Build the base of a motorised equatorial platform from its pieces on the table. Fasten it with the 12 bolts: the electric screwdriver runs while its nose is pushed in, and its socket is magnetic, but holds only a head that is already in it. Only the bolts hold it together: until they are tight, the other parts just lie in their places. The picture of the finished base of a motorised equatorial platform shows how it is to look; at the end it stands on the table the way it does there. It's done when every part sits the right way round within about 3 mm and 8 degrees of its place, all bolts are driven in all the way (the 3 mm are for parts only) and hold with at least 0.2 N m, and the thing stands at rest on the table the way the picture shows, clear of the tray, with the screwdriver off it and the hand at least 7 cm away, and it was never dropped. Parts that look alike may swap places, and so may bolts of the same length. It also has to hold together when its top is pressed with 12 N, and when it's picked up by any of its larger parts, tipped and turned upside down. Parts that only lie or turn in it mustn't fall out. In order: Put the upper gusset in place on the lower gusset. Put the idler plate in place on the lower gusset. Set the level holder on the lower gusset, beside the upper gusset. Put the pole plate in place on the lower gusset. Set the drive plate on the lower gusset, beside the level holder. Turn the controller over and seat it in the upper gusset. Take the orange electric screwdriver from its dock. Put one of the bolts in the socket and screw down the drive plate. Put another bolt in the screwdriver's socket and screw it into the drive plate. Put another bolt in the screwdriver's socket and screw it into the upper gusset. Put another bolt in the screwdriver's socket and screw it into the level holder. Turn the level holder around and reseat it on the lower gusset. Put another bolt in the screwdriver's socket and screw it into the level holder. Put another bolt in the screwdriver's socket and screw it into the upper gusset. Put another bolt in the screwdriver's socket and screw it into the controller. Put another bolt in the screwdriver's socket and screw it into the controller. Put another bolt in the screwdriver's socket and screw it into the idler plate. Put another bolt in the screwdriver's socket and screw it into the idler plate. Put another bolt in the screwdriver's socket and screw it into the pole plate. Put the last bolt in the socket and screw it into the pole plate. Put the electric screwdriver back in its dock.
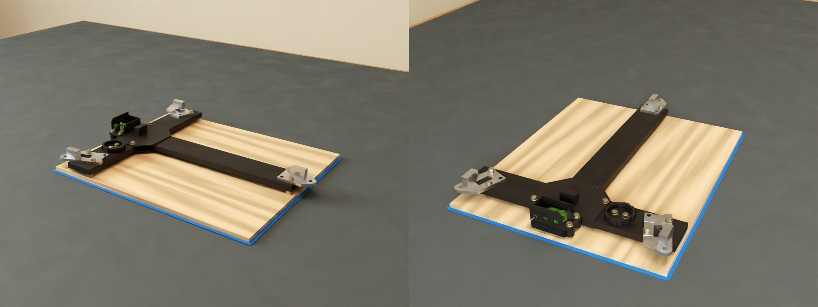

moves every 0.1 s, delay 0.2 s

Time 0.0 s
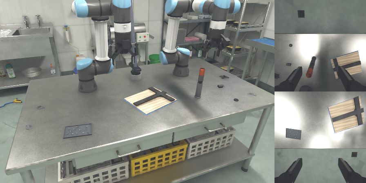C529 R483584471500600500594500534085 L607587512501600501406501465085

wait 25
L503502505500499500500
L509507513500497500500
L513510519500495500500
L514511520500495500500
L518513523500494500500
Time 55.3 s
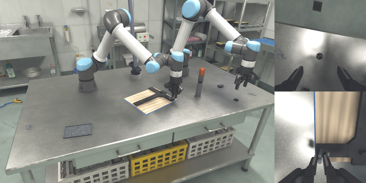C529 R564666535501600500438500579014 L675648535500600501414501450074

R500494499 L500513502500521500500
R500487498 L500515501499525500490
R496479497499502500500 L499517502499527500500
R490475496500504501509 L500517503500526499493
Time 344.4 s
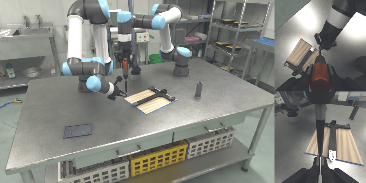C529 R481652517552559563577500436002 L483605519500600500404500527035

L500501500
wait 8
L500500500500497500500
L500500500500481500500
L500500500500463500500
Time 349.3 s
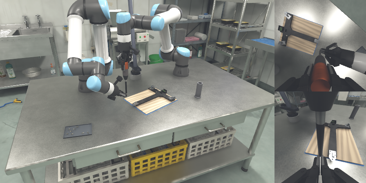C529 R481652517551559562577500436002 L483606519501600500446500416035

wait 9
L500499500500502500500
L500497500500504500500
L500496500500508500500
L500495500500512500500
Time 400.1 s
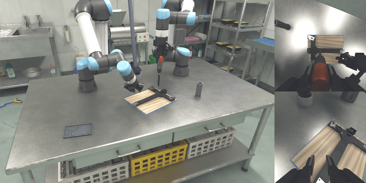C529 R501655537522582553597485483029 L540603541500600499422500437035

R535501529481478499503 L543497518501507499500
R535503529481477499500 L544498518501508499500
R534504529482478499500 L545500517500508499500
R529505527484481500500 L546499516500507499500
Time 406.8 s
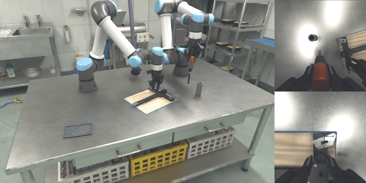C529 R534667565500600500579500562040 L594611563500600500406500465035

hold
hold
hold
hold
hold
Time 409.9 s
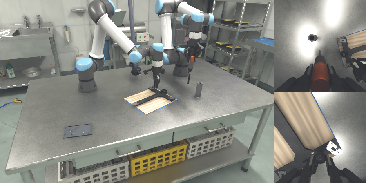C529 R535660564499600500480500598029 L594611563500600500406500465035

R500500500500469500500
R500500500500469500500
R499500500500468500500
R499500500500468500500
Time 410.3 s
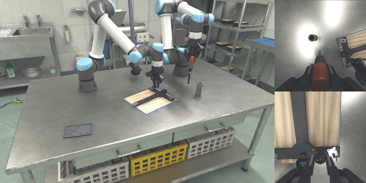C529 R535660564499600500436500577029 L594611563500600500406500465035

R500500500500469500500
R501500501500469500500
R501499501500469500500
R500499500500469500500
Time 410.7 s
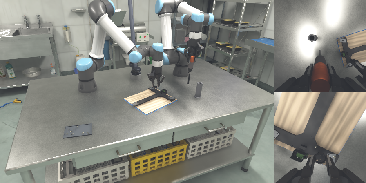C529 R535660564500600499408500539029 L594611563500600500406500465035

R500500500500468500500
R500501500501469500500
R500500501501469500500
R500500501500470499500
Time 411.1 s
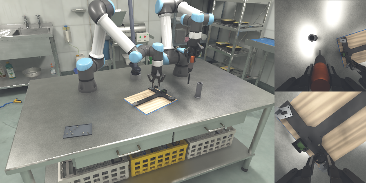C529 R535660565500600499400500490029 L594611563500600500406500465035

R500500500500474499500
R500502499500480500500
R499506499500488500500
R499509500500495500500
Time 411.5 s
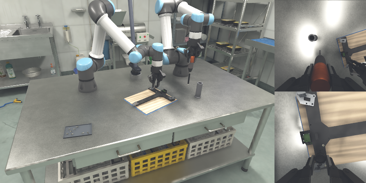C529 R535660565500600500414500448029 L594611563500600500406500465035

R499506500500498500500
hold
hold
hold
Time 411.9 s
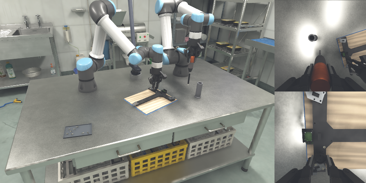C529 R535662565500600500421500438029 L594611563500600500406500465035

hold
hold
hold
hold
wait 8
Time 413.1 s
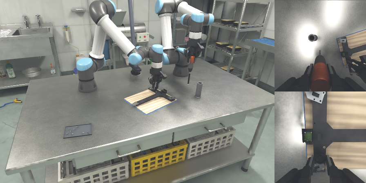C529 R535662565500600500421500439029 L594611563500600500406500465035

hold
hold
hold
hold
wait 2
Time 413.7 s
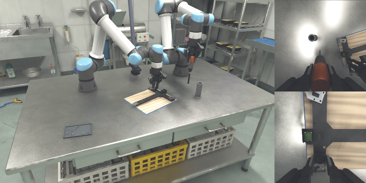C529 R535662565500600500421500439029 L594611563500600500406500465035

hold
hold
hold
hold
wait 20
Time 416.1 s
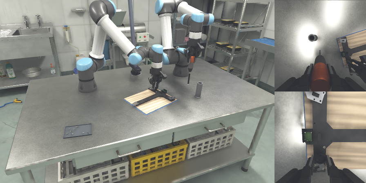C529 R535662565500600500421500439029 L594611563500600500406500465035

hold
hold
hold
hold
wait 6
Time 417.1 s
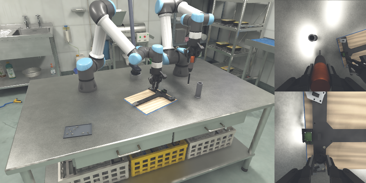C529 R535662565500600500421500439029 L594611563500600500406500465035

hold
hold
hold
hold
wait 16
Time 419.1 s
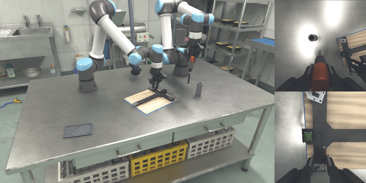C529 R535662565500600500421500439029 L594611563500600500406500465035

hold
hold
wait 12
R500502500
R501505501
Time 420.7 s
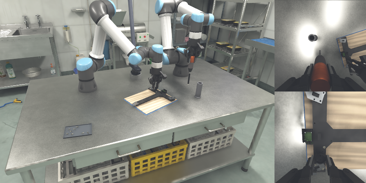C529 R535662565500600500421500439029 L594611563500600500406500465035

R501508501500499500500
R501508501
R500506500
R500504500
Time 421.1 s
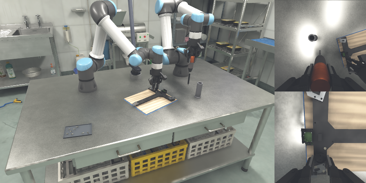C529 R535665565500600500422500438029 L594611563500600500406500465035

R500503500
hold
R500501499
hold
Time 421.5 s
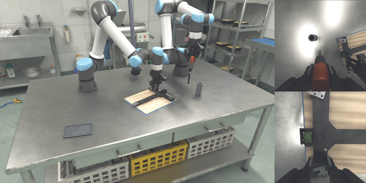C529 R535667565500600500422500438029 L594611563500600500406500465035

hold
R501501501
hold
R500501501
hold
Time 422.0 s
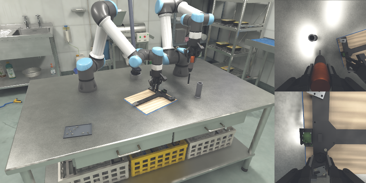C529 R535667565500600500422500438029 L594611563500600500406500465035

R500502500
hold
hold
hold
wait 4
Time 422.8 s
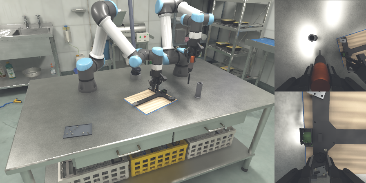C529 R535667565500600500422500438029 L594611563500600500406500465035

hold
hold
hold
hold
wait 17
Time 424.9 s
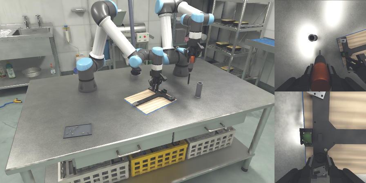C529 R535667565500600500422500438029 L594611563500600500406500465035

hold
hold
hold
hold
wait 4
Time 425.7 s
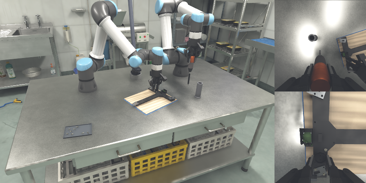C529 R535667565500600500422500438029 L594611563500600500406500465035

hold
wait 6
R500502500500500500515
R500502500500500500508
R500502500
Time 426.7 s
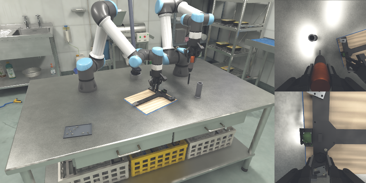C529 R535667565500600500422500438029 L594611563500600500406500465035

hold
hold
R500496500
R500489501
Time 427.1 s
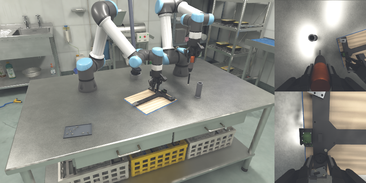C529 R535667565500600500422500438037 L594611563500600500406500465035

R497481498 L495500500
R492475493500502501493 L487500500
R483478482501504502500 L477501501
R473488470502507502490 L468502501
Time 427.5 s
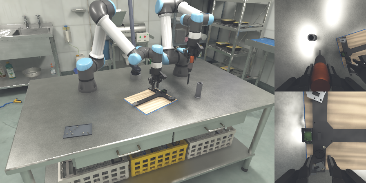C529 R534661565500600500421500438037 L592611563500600500406500465035

R466495464502509502500 L460502501
R464495465502509502493 L456502502
R464495466502508503500 L453501502
R464495466502508503500 L450501502
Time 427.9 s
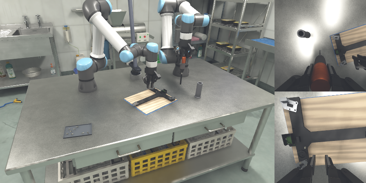C529 R524656554499600502416500446025 L580612564501600500406501465035

R464497466502509503500 L449501503
R463498466502509502500 L451502504
R463500466502509502500 L453502504
R464501465502509502493 L453502503
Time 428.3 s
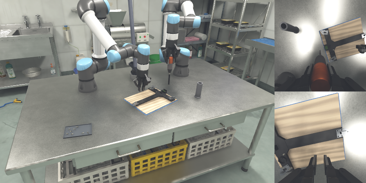C529 R506654537496600507409499459018 L555614565502600500406502465035

R465503465502508502500 L460505502
R465504464502508501500 L471510500
R466504465502509501500 L484513499
R465503466503509501500 L494515499
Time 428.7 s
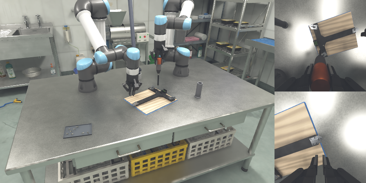C529 R492655523496599511405499469012 L538615566502600500406502465035

R465503467503508501500 L499510499
R466504466502508501500 L500503500
R464505465502509501500
R462505466503509500500
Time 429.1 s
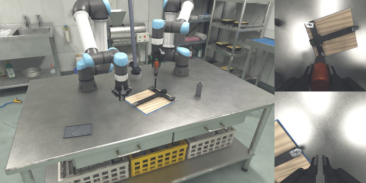C529 R475656506498599516401500484011 L534621566501600500406501465035

R462504467503509500500
R464502467502509501500
R465503467502508501500
R466505466502508500500
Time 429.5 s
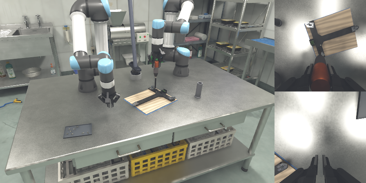C529 R458658492501598521400501498011 L534621566501600500406501465035

R467506465503509500500
R468505464503509501500
R468505465502508501500
R469505466502508500500
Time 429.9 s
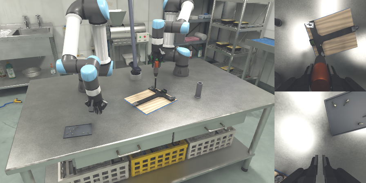C529 R443660476504597525401501511011 L534621566501600500406501465035

R468505466503509500500
R466505465503508500500
R468504469502507500500
R473503475501507500500
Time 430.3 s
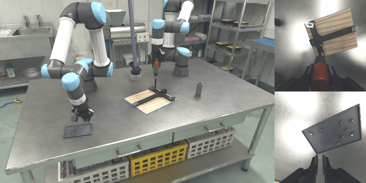C529 R429662461508596528403501524011 L534621566501600500406501465035

R478502479501506500500
R481503481501504500500
R487502488501503500500
R495501495
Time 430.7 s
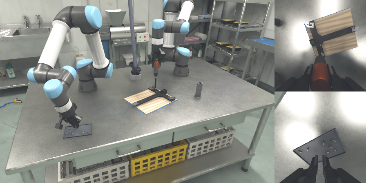C529 R417663450511595530406500533011 L534621566501600500406501465035

hold
hold
hold
hold
hold
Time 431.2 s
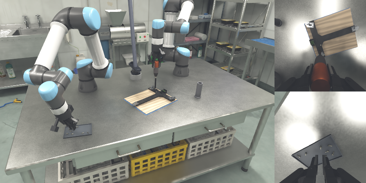C529 R414664448512595530406500535011 L534621566501600500406501465035

hold
hold
hold
hold
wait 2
